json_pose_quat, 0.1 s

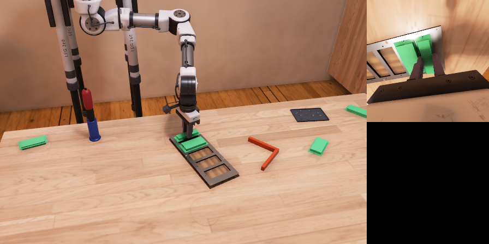R 638 321 44, 0 0 -100, -95 -30 0, 23. Base. Camera 1696 79 894, -79 17 -59, 21 98 0
{"arm": {"position": [0.638, 0.321, 0.044], "rotation": [0.000, 0.806, -0.591, -0.001], "gripper": 0.023}, "base": [0.000, 0.000, 0.000]}

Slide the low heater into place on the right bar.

{"arm": {"position": [0.637, 0.323, 0.042], "rotation": [-0.021, 0.806, -0.591, 0.003], "gripper": 0.000}}
